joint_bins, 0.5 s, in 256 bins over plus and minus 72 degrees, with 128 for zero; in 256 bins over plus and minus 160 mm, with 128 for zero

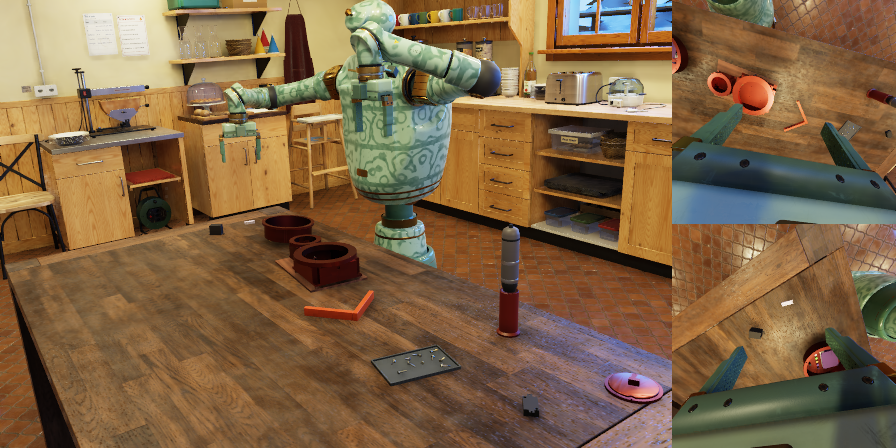R joints 70 67 -62 115 120 -116 10, 428 -332 244, 4 2 -100, -96 28 -3, 110. L joints 113 75 -84 110 157 -141 92, 392 396 400, 0 0 -100, 0 100 0, 110. Torso joints 352. Base. Camera 1291 1617 615, -51 -81 -29, -83 55 -6

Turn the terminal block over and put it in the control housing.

128 129 127 129 131 125 129 255 128 128 128 128 128 128 128 255 128 128 128 128
